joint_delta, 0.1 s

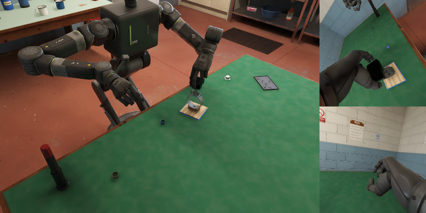R joints 56 86 -58 127 -1 -41 119, 530 -341 285, 74 31 -60, 67 -41 62, 9, tips 18 30 107, 18 65 108, 6 43 74, -10 40 66, -21 39 60. L joints 60 18 -35 100 68 -96 -19, 478 37 191, 2 2 -100, -25 97 1, 79, tips 15 0 124, 24 -94 125, 6 -94 125, -10 -40 63, -21 -40 57. Torso joints 248. Base. Camera 1071 -754 835, -57 52 -64, 67 74 0

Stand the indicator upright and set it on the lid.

R500500500500500500500501t500500500i500500500m500500500l500500500 L507498502499503495504501t500501500i500500500m500500500r500500503l500501502 B500500500
